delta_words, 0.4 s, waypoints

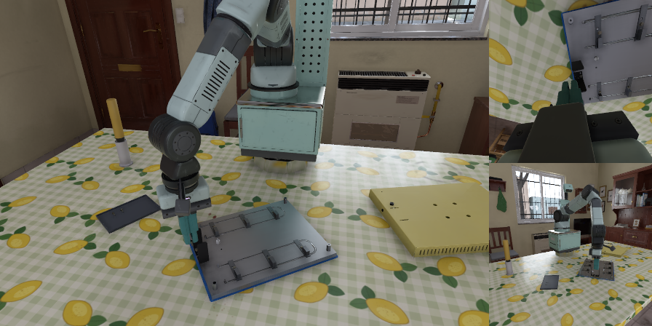R -131 441 523, 1 100 0, 93 -1 37, 5. Camera 1282, -2 46 89, 100 4 0

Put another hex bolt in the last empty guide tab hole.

R right 1 down 3 tipaway 0 close 5
